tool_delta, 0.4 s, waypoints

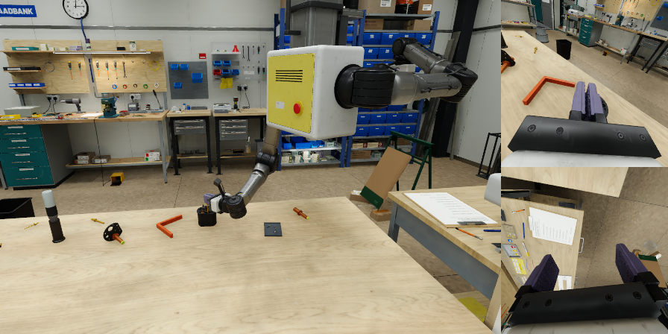R 645 84 1309, 0 100 0, -45 0 89, 94. L -193 535 1175, -77 7 64, 64 0 77, 4. Base. Camera 689, 0 32 95, 100 1 0

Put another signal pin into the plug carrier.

R500500500 L487511526500500500496 B500500500
